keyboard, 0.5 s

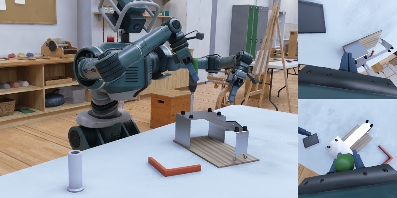R 180 186 1349, 47 88 -4, -9 0 -100, 32. L 370 310 1555, -33 84 -44, 4 -46 -89, 2. Base. Camera 465, 0 20 98, 100 -2 0

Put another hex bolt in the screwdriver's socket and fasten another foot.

R> a1 f1 x32 L> a24 r20 s114 k7 q15 j22 x1
